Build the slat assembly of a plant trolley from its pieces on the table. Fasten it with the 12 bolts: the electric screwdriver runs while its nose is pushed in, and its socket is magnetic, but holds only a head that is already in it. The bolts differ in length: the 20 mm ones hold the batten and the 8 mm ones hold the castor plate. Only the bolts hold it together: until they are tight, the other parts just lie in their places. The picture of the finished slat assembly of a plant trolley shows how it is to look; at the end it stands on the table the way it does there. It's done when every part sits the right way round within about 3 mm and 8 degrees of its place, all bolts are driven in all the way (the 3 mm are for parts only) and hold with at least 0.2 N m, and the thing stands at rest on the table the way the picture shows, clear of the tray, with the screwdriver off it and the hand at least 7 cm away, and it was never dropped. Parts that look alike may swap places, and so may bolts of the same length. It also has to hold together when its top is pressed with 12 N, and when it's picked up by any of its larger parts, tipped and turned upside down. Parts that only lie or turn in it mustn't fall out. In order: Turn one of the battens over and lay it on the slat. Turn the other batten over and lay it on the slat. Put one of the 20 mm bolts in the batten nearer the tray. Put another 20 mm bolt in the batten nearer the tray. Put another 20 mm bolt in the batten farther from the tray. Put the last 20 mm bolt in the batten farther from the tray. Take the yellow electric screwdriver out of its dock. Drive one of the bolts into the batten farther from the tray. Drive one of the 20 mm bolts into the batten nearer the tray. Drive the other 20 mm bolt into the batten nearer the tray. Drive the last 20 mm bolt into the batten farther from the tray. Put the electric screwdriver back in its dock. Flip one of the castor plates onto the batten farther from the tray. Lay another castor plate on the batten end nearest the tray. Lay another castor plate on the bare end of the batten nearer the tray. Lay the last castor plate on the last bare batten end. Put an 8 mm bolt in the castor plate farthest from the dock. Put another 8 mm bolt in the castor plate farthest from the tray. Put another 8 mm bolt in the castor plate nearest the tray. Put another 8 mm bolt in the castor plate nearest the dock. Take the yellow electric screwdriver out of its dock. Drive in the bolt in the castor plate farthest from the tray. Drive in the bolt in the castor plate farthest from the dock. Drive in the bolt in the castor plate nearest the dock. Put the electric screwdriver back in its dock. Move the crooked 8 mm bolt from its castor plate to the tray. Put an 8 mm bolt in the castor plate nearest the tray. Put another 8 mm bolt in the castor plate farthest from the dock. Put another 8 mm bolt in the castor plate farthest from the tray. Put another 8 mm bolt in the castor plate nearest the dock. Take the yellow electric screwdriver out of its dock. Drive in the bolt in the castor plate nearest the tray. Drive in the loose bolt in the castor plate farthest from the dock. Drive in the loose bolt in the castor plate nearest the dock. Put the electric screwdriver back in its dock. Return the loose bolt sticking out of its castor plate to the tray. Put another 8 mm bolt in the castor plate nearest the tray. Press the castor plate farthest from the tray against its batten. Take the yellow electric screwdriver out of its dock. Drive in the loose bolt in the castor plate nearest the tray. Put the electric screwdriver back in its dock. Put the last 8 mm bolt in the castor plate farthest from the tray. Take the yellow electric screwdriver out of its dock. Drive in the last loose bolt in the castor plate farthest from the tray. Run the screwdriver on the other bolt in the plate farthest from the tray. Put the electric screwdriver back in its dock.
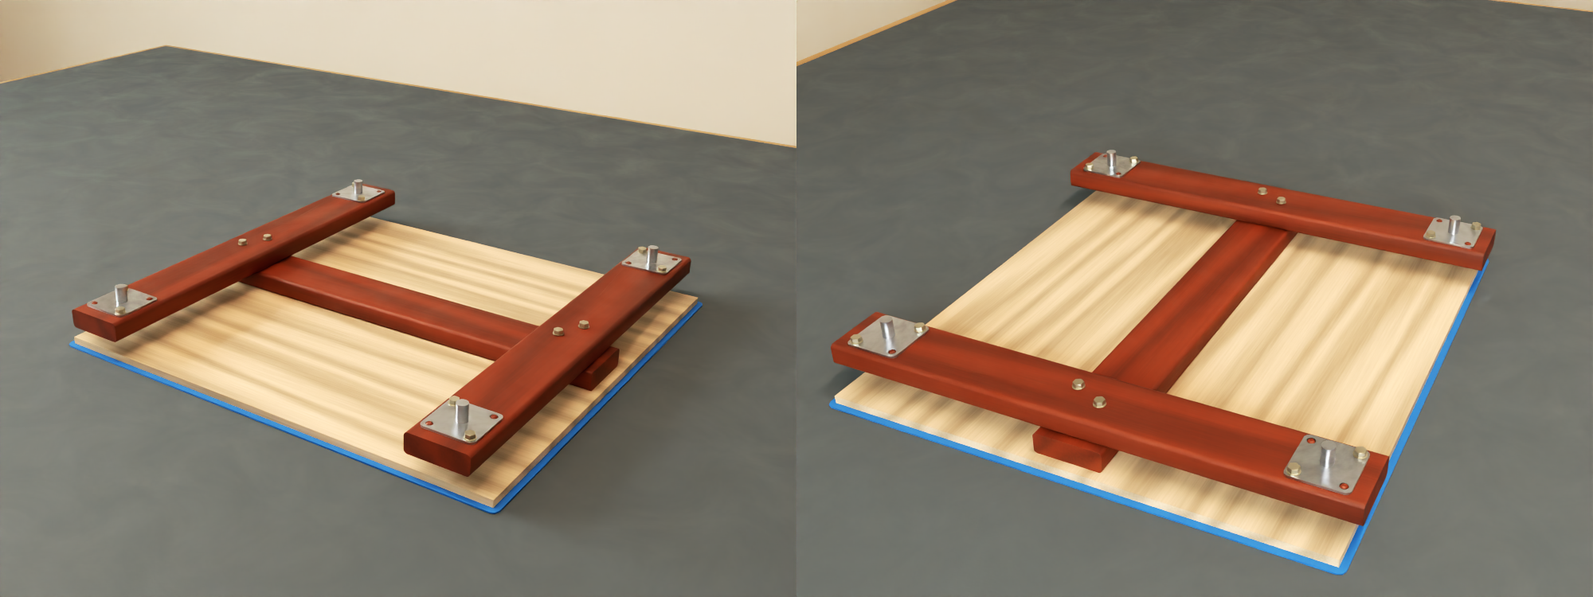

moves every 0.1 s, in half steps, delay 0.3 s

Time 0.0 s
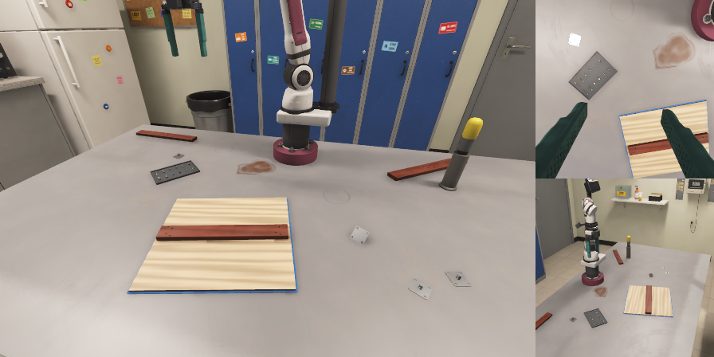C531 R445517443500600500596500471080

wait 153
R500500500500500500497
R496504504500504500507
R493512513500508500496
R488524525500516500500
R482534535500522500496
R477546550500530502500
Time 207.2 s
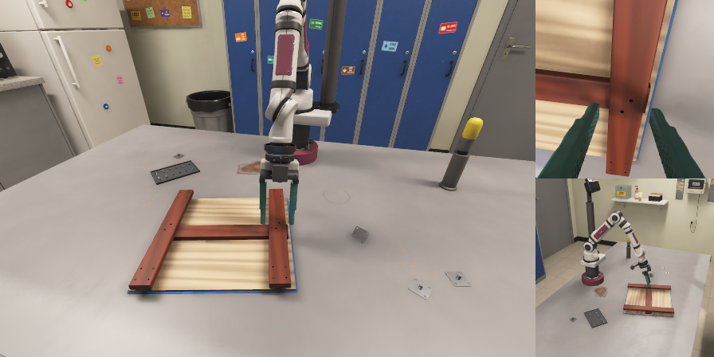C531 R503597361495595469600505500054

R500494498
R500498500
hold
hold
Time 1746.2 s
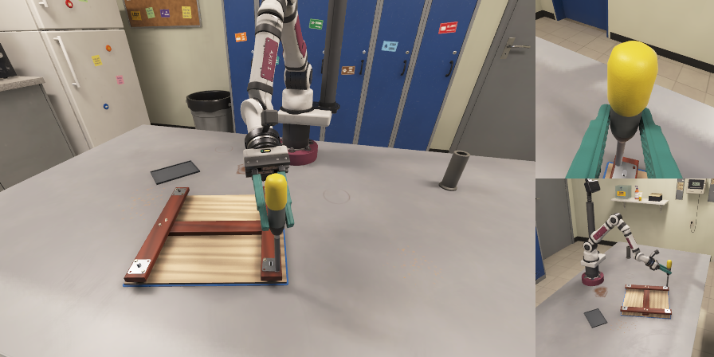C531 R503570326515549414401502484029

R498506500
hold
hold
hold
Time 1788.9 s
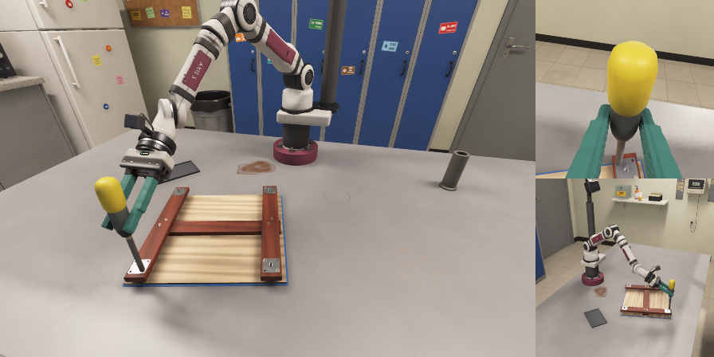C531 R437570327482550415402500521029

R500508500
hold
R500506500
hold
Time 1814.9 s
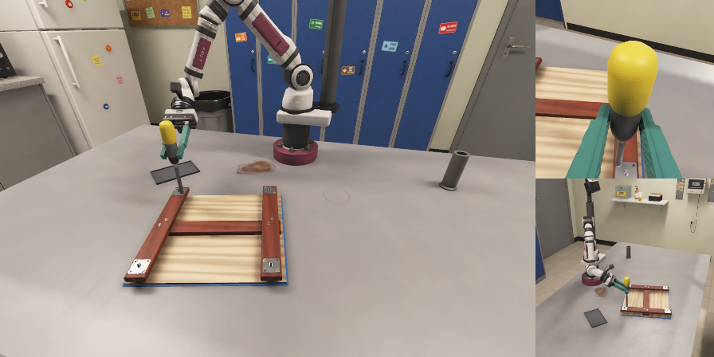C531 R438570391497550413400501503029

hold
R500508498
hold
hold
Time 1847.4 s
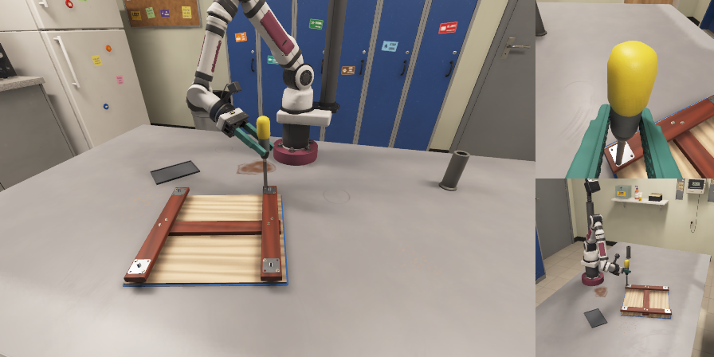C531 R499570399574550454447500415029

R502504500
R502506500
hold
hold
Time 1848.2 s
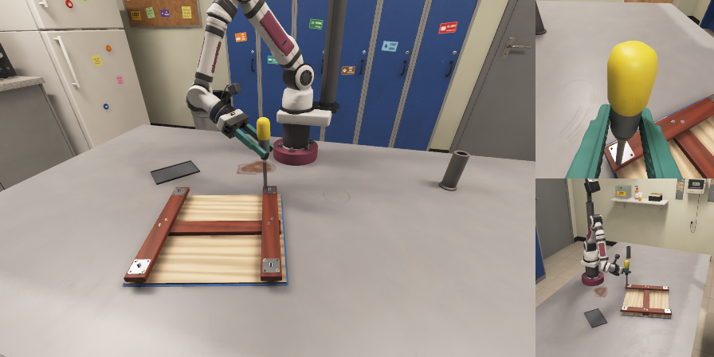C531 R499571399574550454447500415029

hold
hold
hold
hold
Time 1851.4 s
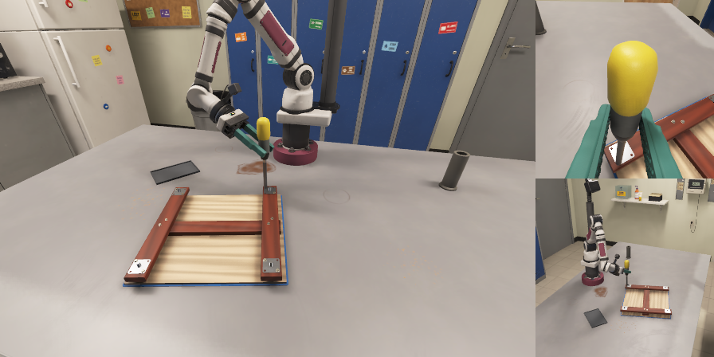C531 R499571399574550454447500415029

hold
hold
hold
hold
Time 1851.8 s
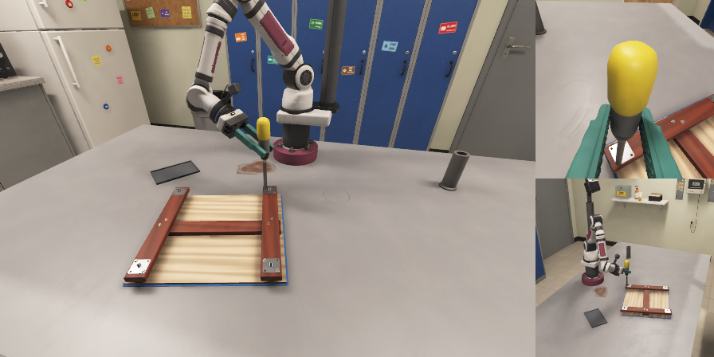C531 R499571399574550454447500415029

hold
hold
hold
hold
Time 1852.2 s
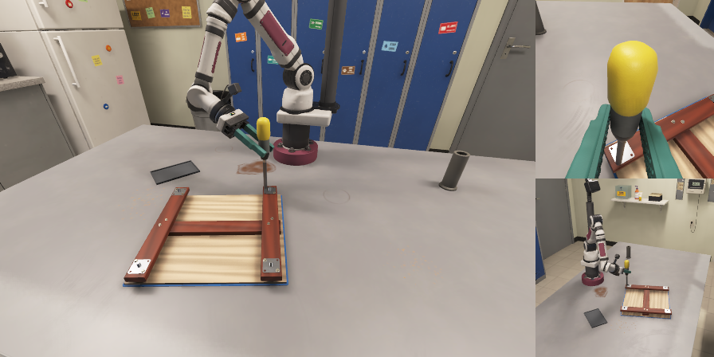C531 R499571399574550454447500415029

hold
hold
hold
hold
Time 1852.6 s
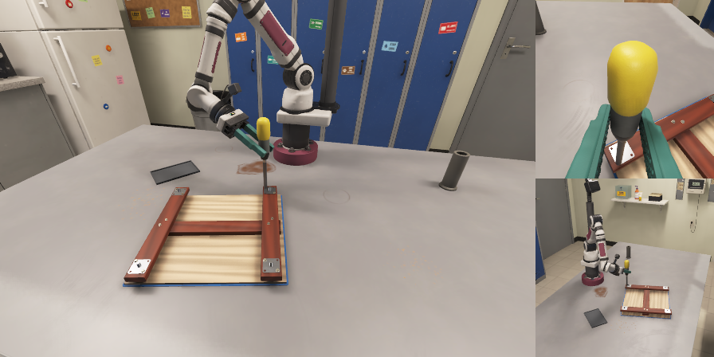C531 R499571399574550454447500415029

hold
hold
hold
hold
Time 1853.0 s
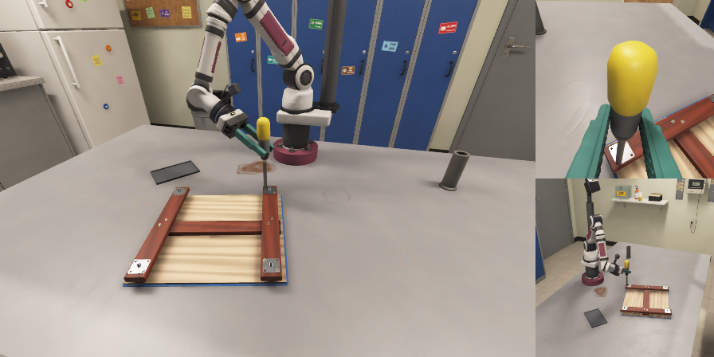C531 R499571399574550454447500415029

hold
hold
hold
hold
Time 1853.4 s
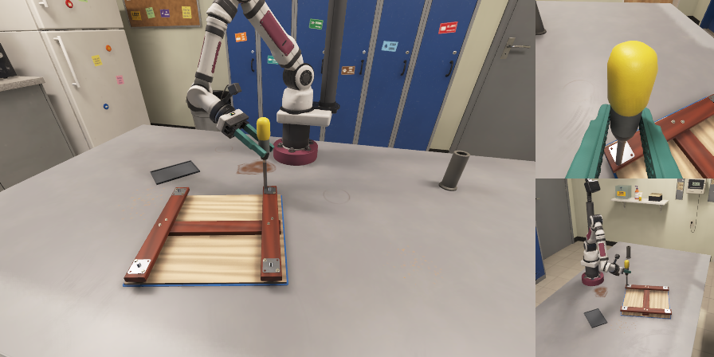C531 R499571399574550454447500415029

hold
hold
R502502500
R500500500
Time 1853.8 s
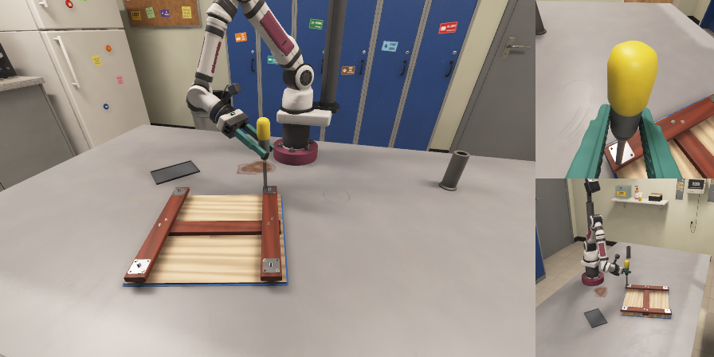C531 R499571399574550454447500415029

R500498500
R502492500
R502486498
R501478488500502500500
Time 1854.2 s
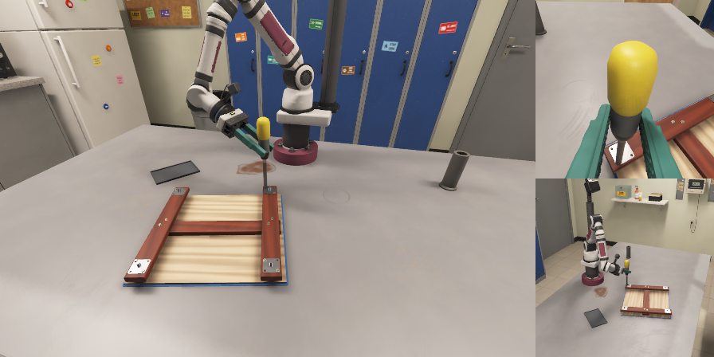C531 R499570399574549454447501415029

R500472476500504498500
R501470454500506500500
R501474434500508500500
R504478416498512500500
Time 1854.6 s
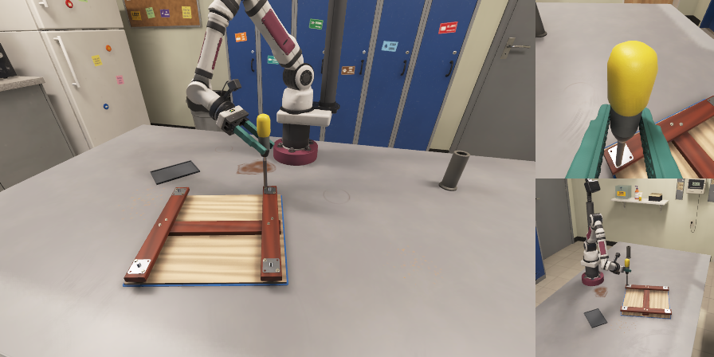C531 R499568398574550454447501415029

R507484401498516500500
R509486393498518500500
R506486389498518500500
R506488387498518500500
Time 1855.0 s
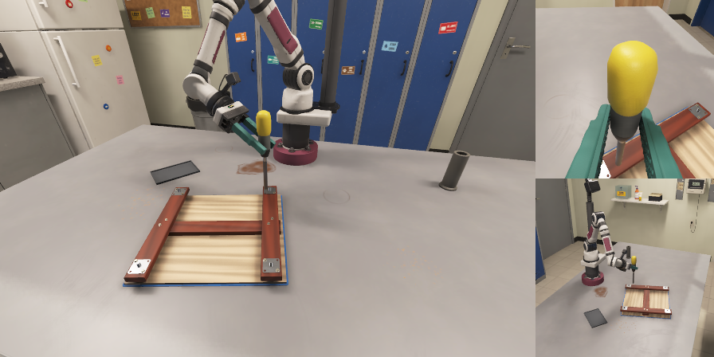C531 R500562382570551450442501419029

R508492387498518500500
R510500387498518500500
R510506389498518500500
R509510397496518500500
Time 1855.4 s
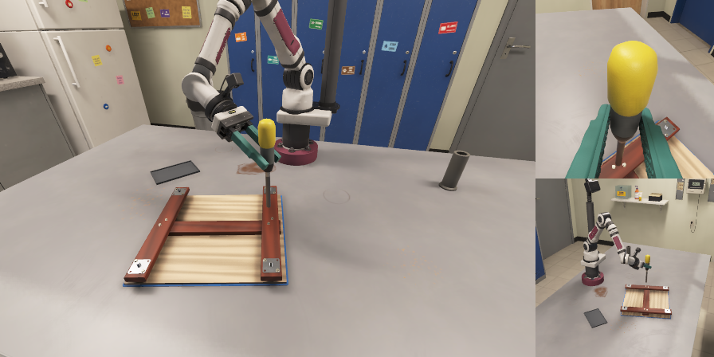C531 R502560358564551443433502426029

R506510409496516500500
R507514429498512500500
R508516447498510500500
R506514470
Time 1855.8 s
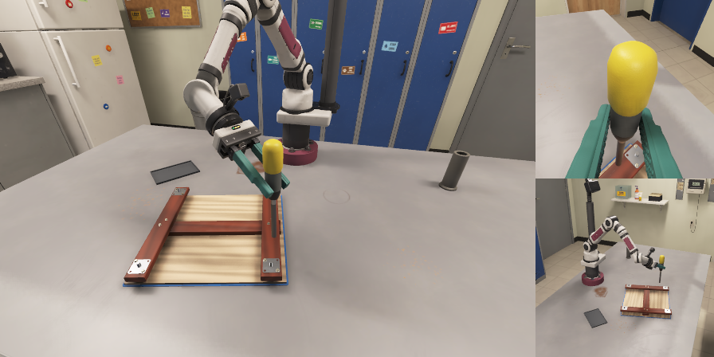C531 R504562335558550436425501434029

R501508488
R500504496
hold
R502500500
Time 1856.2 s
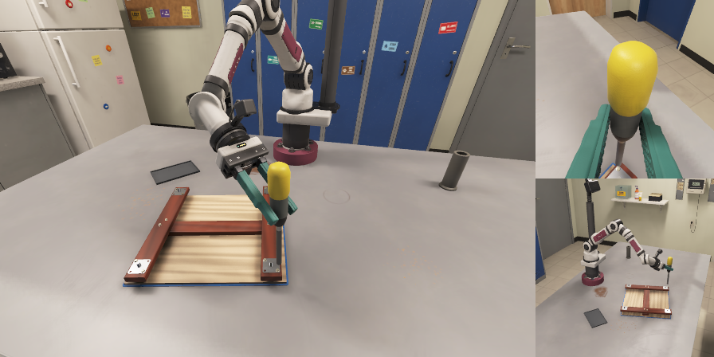C531 R506565326554550432422501438029

hold
hold
hold
hold
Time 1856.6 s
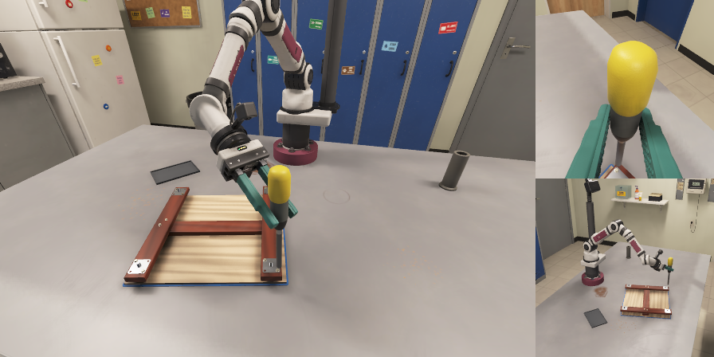C531 R506565326554550432422500438029

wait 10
R498502502
R496506504
R496512506
R496516506
R496514504
R498512502
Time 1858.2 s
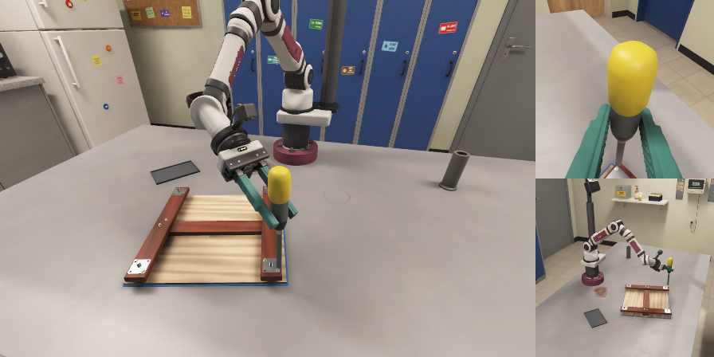C531 R505567326554550432422500438029

R500510502
R500508502
R500508502
R500510500502500500500
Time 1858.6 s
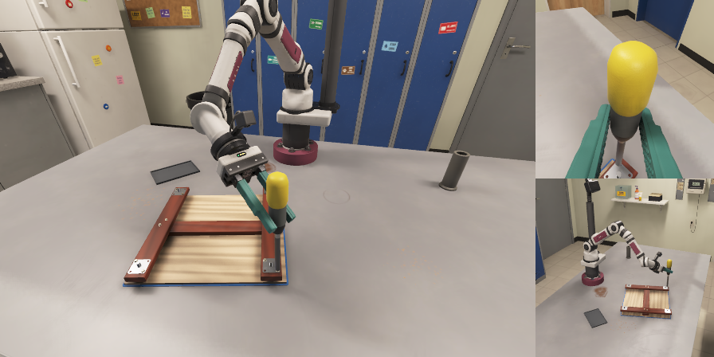C531 R505569327554550432422501438029

hold
R502508502
R502506502
hold
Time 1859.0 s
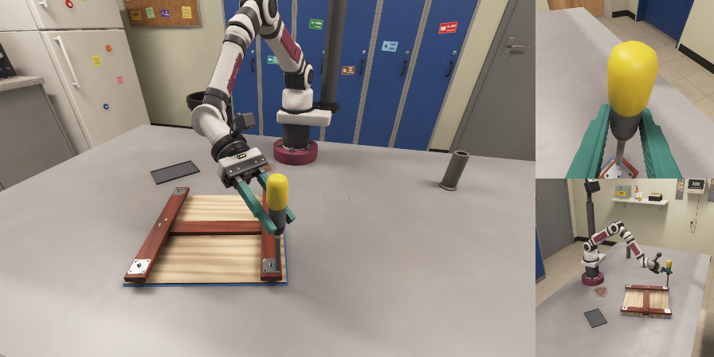C531 R505570327554550432422501438029

R502506500
hold
hold
R502506502
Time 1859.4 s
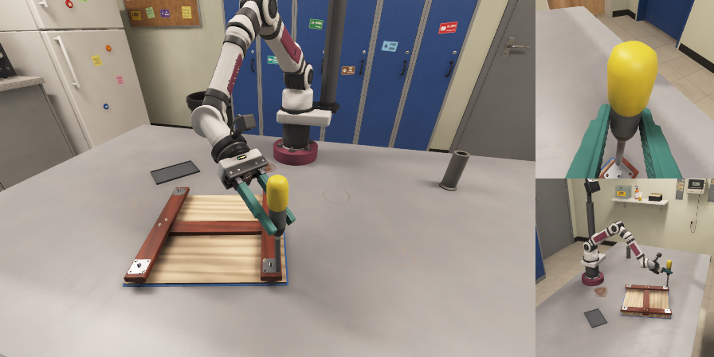C531 R505570327554550432422500438029

hold
hold
hold
hold
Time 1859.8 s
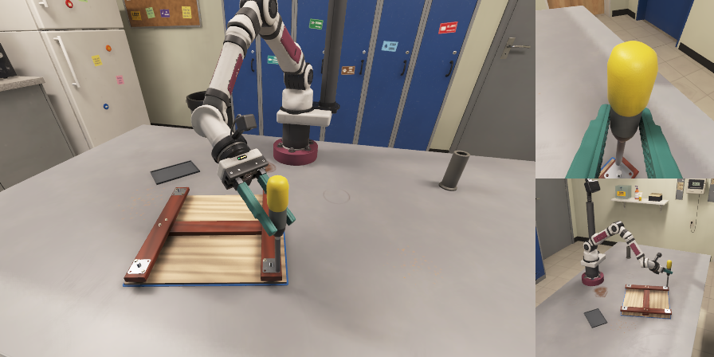C531 R505571327554550432422500438029

hold
hold
hold
hold
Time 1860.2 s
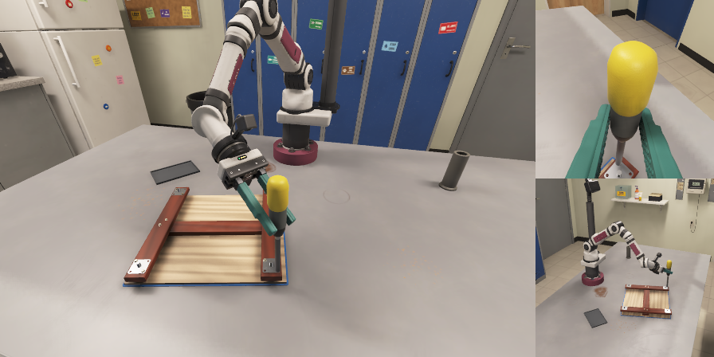C531 R505571327554550432422500438029

hold
hold
hold
hold
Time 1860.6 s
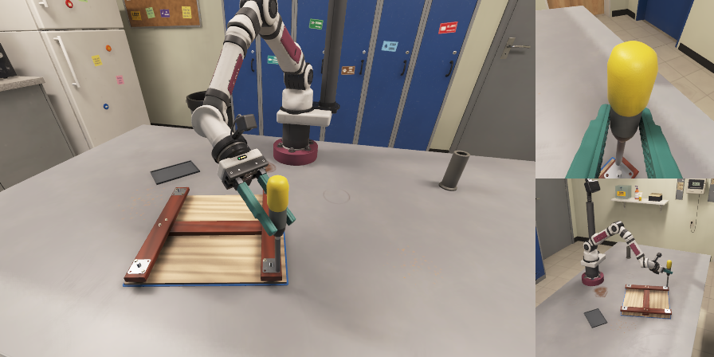C531 R505571327554550432422500438029

hold
hold
hold
hold
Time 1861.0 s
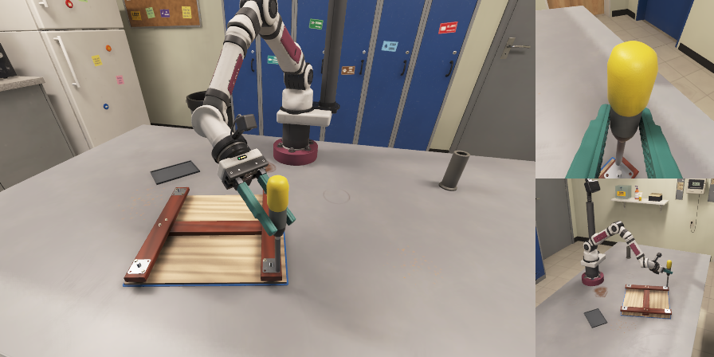C531 R505571327554550432422500438029

hold
hold
hold
hold
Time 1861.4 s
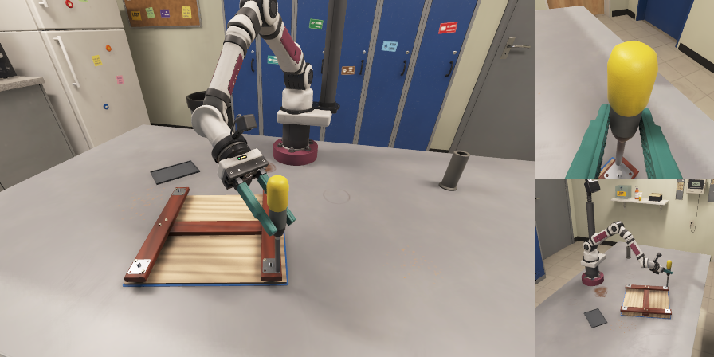C531 R505571327554550432422500438029

R502504500
R500500500
R500494500
R500490500
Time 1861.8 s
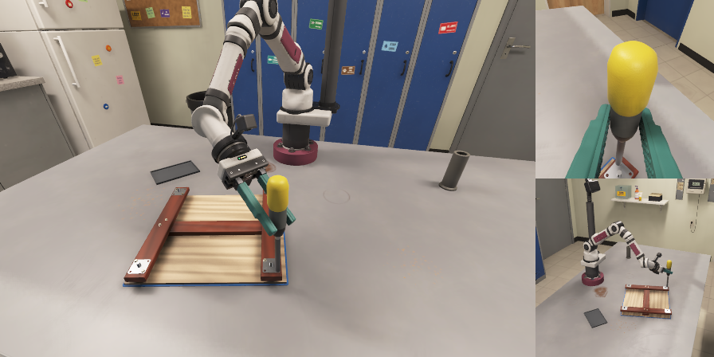C531 R505571327554550432422500438029

R500484500
R496478504
R491478509
R481484515
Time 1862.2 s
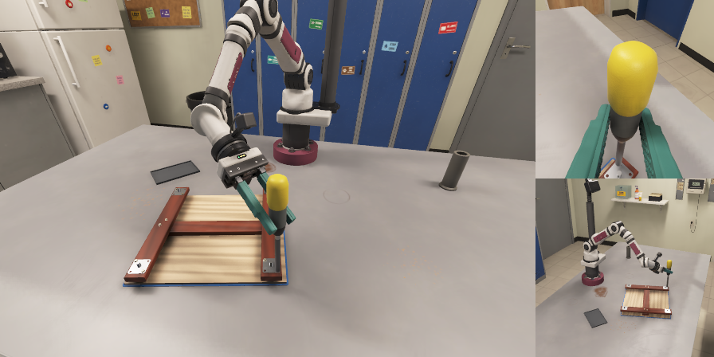C531 R505569327554550432422501438029

R474492524
R473500522
R479508517
R487514511
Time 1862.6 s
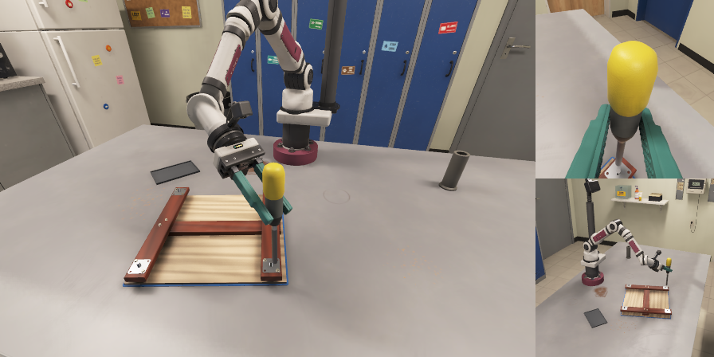C531 R502566329554550432421501438029

R494516504
R500514500
R500512500
R500508502
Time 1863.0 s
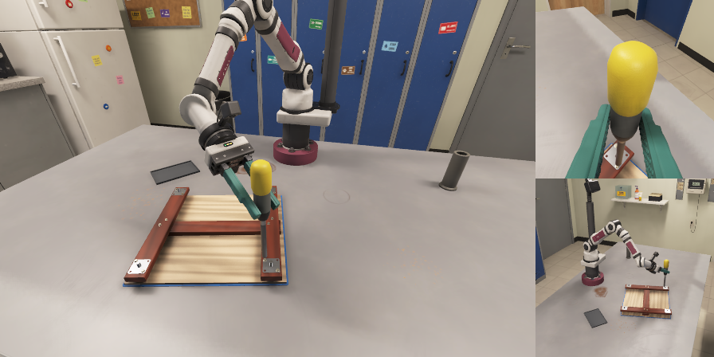C531 R498567333554550432422501438029

R502508502
R504510502
R502510500
hold
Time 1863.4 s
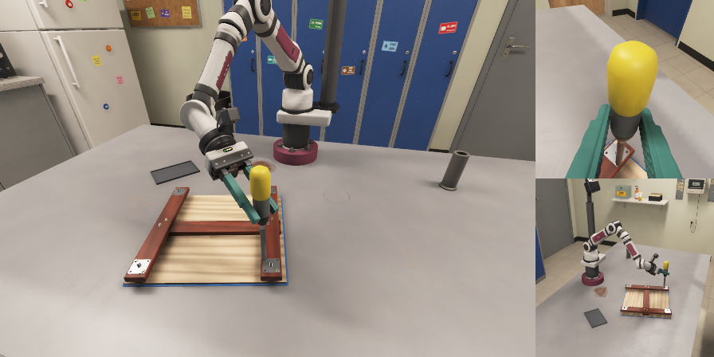C531 R498569333554550432421501438029

hold
hold
R500506498
hold
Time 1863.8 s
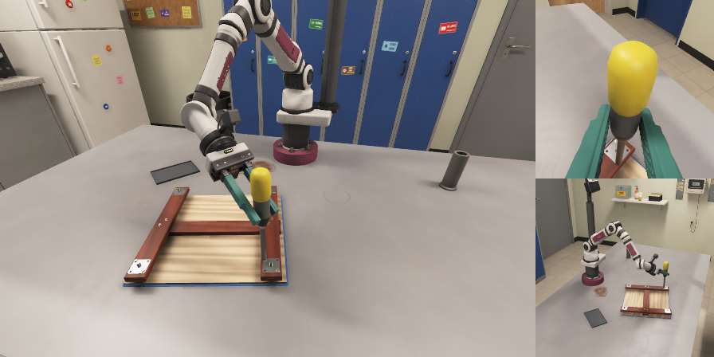C531 R499570333554550433422501438029

R498506500
hold
R500506500
hold
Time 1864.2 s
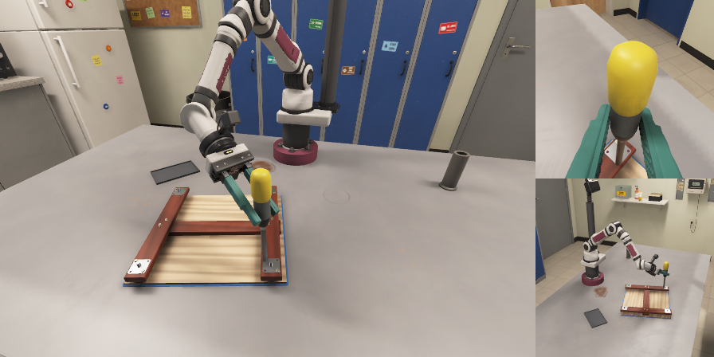C531 R499570333555550433422502438029

hold
hold
hold
hold
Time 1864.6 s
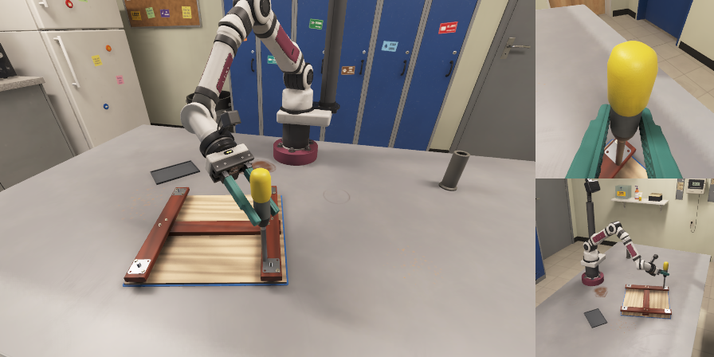C531 R499571333554550432422502438029

hold
hold
hold
hold
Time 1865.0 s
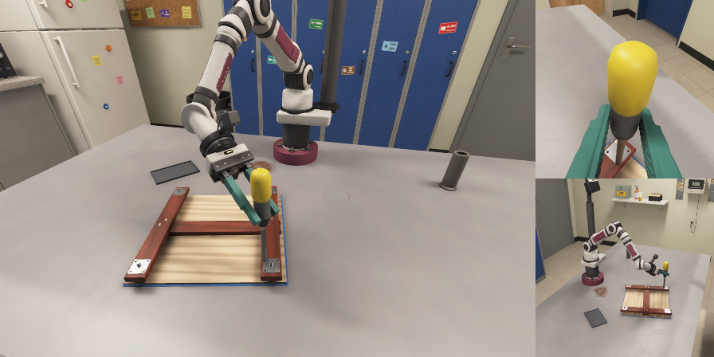C531 R499571333554550432422502438029

hold
hold
hold
hold
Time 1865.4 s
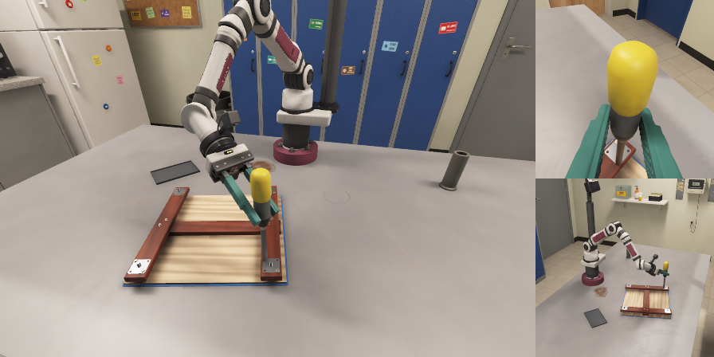C531 R499571333554550432422502438029

hold
hold
hold
hold
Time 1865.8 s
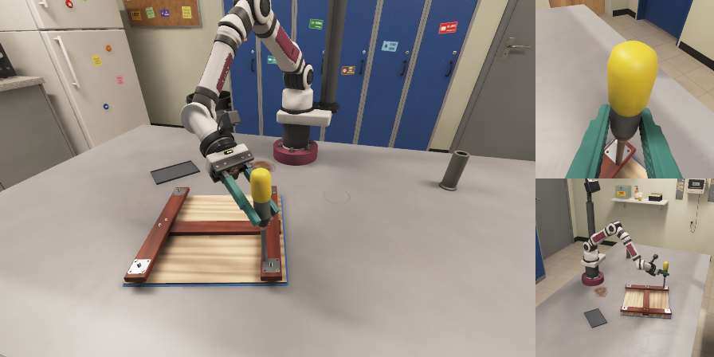C531 R499571333554550432422502438029

hold
hold
hold
hold
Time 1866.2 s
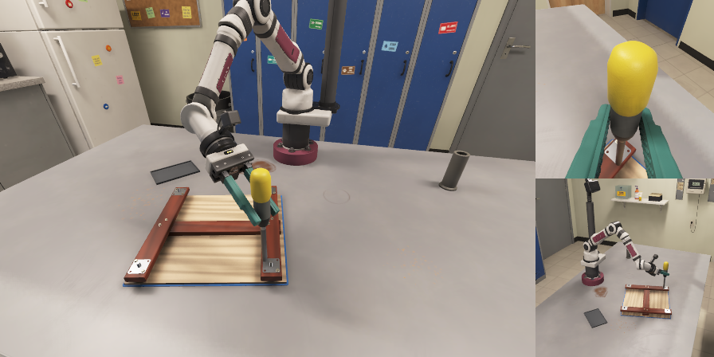C531 R499571333554550432422502438029

hold
R500504498
R500502498
R500500500
